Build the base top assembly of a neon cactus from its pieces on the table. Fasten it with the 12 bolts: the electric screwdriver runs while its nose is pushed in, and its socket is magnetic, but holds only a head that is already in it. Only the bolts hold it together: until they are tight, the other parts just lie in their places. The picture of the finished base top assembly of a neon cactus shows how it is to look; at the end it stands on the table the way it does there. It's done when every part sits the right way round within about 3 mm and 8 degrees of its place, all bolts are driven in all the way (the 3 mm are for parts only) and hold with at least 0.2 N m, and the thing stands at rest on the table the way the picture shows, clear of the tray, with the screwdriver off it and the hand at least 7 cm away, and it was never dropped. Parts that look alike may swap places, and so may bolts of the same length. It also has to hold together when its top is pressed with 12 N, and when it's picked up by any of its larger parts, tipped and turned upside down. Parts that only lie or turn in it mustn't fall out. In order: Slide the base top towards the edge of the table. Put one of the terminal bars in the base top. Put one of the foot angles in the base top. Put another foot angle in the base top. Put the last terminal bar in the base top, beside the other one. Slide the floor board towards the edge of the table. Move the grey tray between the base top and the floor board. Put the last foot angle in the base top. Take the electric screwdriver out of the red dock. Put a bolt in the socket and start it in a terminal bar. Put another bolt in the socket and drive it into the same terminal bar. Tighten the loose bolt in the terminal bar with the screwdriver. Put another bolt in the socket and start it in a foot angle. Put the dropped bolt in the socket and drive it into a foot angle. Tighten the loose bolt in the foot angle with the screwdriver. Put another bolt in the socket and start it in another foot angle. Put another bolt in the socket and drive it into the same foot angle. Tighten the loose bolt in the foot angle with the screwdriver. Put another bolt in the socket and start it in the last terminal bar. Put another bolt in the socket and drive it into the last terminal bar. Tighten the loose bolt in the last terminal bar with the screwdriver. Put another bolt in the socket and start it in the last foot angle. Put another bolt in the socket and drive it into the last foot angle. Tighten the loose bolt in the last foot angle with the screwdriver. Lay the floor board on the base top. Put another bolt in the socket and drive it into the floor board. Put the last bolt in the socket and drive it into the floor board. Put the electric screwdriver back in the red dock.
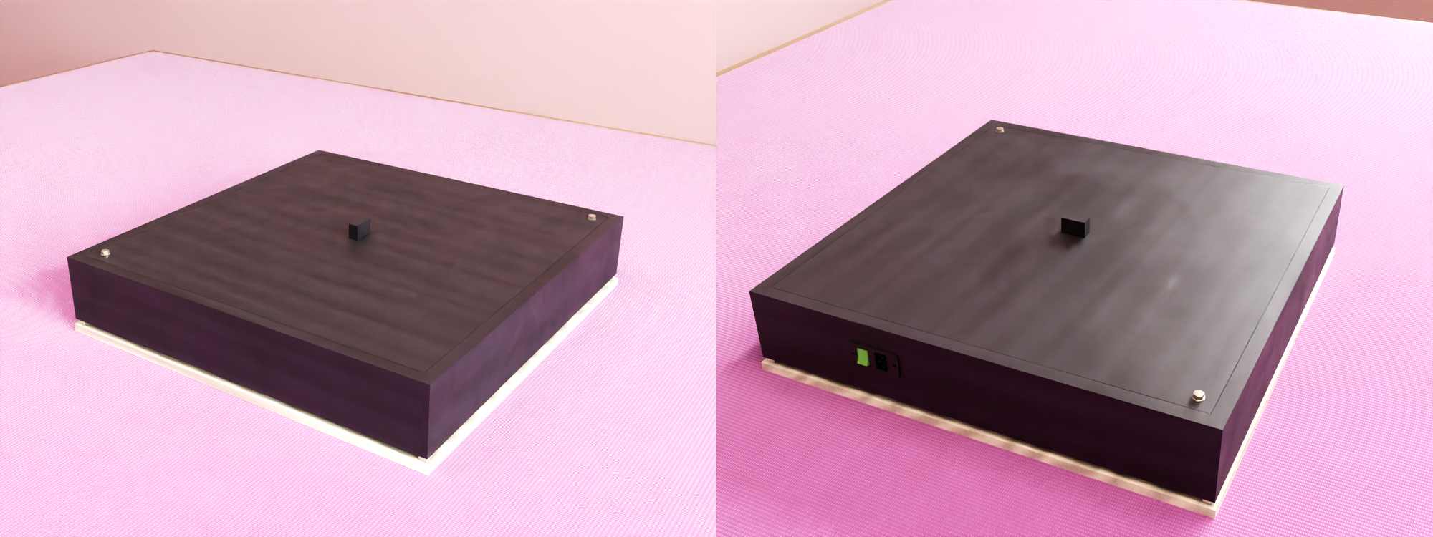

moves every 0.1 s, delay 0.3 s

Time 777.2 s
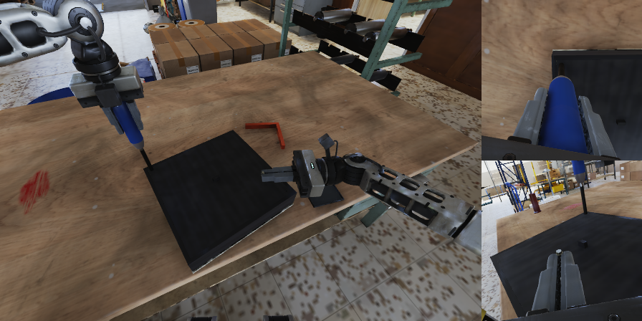C548 R512600328400510500500500600002e603577268 L436578346500600500594500534031e391526290 E499548

L500505500
L500503500
L500498500
L500487500
L500475500
L501460499
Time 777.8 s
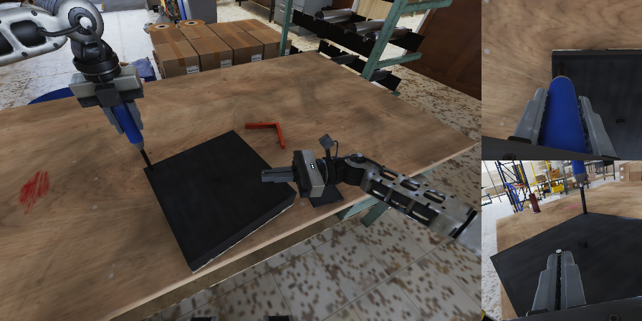C548 R512600328401510500500500600002e603576268 L436578346500600500594500534031e391526290 E499548

L504457498
L509462498
L517472497
L530483494
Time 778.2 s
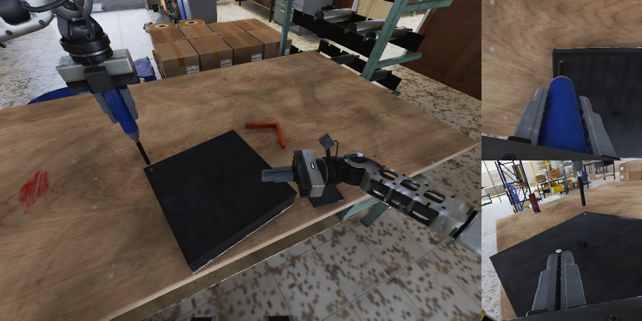C548 R512600328401510500500501600002e603576268 L436566346500600500594500534031e392521290 E499548

L541492492
L546497491
L546498491
L546499490
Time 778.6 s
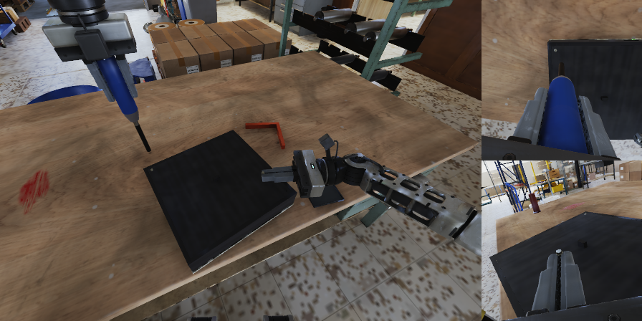C548 R512600328401510500500501600002e603576268 L448555343500600500594500534031e398517294 E499548

L546499490
L547499490
L546499490
L546500490
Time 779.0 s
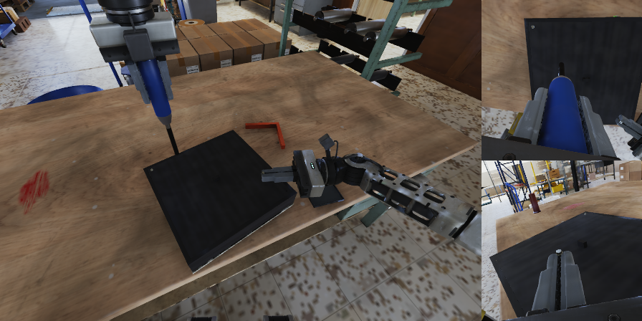C548 R512600328401510500500501600002e603576268 L467555339500600500594501534031e408516300 E499548

L545500490
L546500490
L545499490e536493507
L544499490
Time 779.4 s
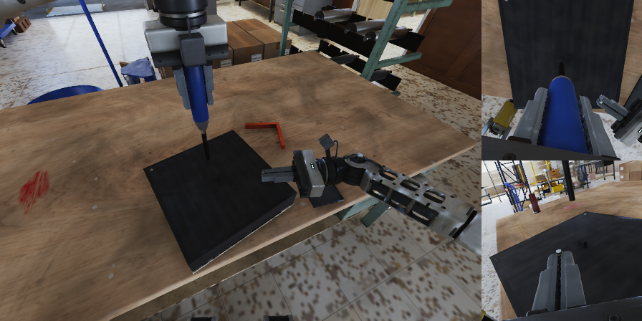C548 R512600328401510500500501600002e603576268 L487555334500600500594501534031e422514305 E499548

L539499491
L529500494
L518499496
L508499498
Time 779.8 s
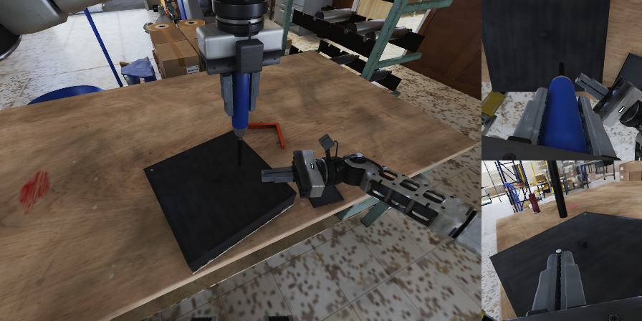C548 R512601328401510500500500600002e603577268 L503556330500600500594501534031e438512308 E499548

hold
hold
hold
hold
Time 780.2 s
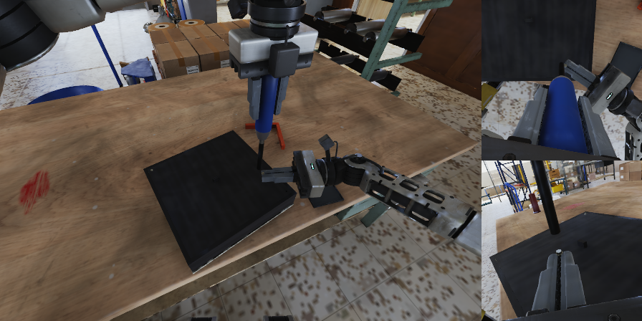C548 R512601328401510500500501600002e603577268 L510556329500600500594500534031e442512308 E499548

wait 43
L501501500
L502503500
L505505500
L507507500
L506507499
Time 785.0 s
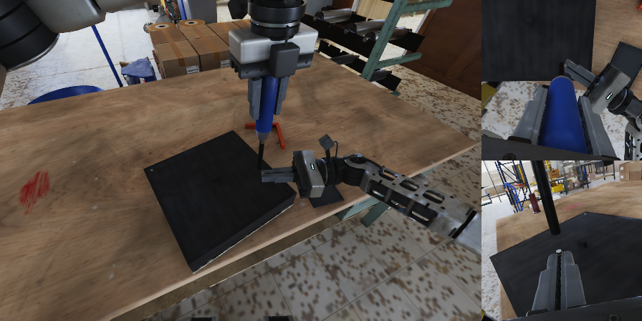C548 R512601328401510500500501600002e603577268 L510556329500600500594500534031e442513308 E499548

L502506500
L500505500
L500505500
L500506500
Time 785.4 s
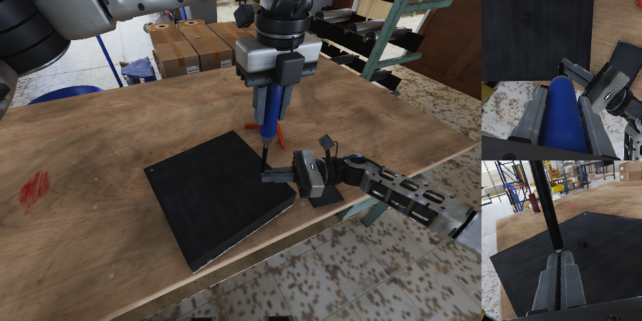C548 R512601328401510500500501600002e603577268 L512560328500600500594500534031e444514308 E499548

L500507500
L500505500
L499504500
R499496500 L499502500
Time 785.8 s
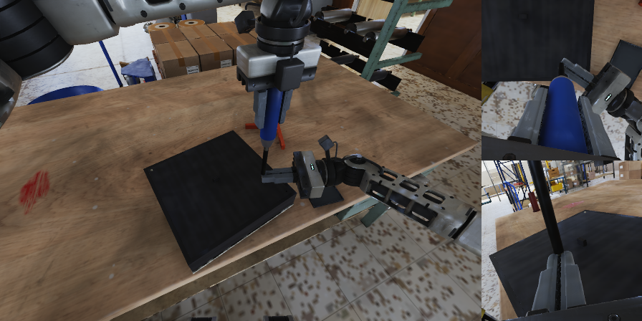C548 R512601328401511500501501600002e603577268 L513561328500600500594500534031e444515308 E499548

L500501500
L500499500
L500498500
L500499500
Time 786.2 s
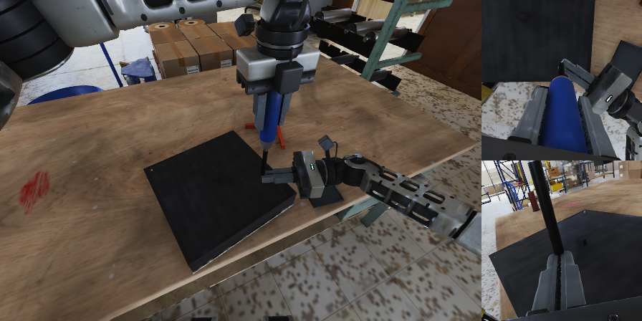C548 R512601328401511501501501600002e603577268 L512562328500600500594500534031e444515308 E499548

hold
hold
hold
hold
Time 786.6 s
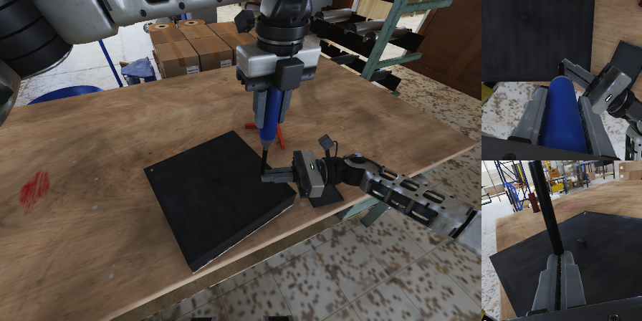C548 R512601328401510500500501600002e603577268 L512561328500600500594500534031e444515308 E499548

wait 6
R500499500501500500514
R500499500501500500508
R501501500500500500500 L500499500
R504501500 L501494500
R509501500 L501489500
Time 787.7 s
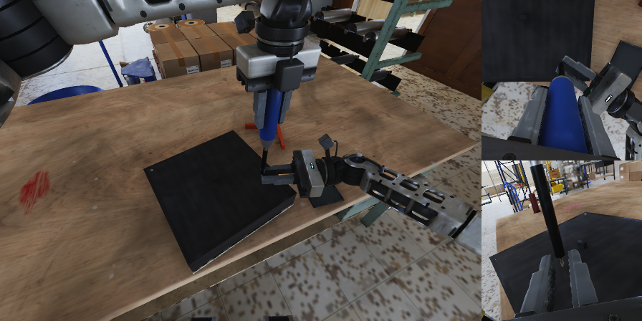C548 R512600328401510500500500600010e603576268 L512561328500600500594500534031e444515308 E499548

R519500500 L500487500
R529498500e513490495 L500487500
R537496501 L500491500
R542495501 L501496500
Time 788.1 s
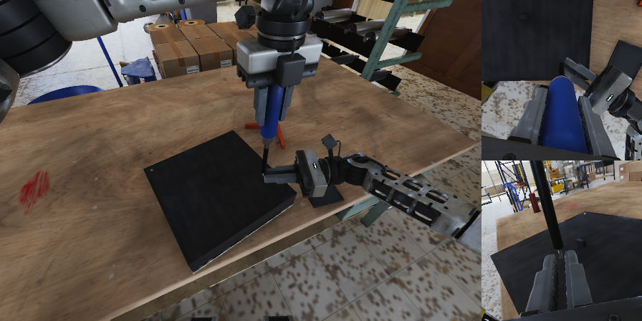C548 R516600328401510500500500600010e604576267 L513558329500600500594500534031e444513308 E499548

R544495501 L502499499
R544496499 L506499499
R545496500 L517499498
R545496501 L528499497
